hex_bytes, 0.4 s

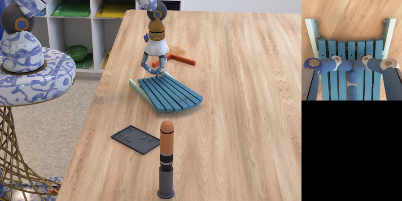R 22 844 1746, 0 100 0, 100 0 -7, 0, tips 0 -8 132, 7 4 133, -7 4 133. Base. Camera 903, 0 48 88, 100 0 0

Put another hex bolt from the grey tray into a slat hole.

8227E4827800800800FFF800800800800800800800800800800800800
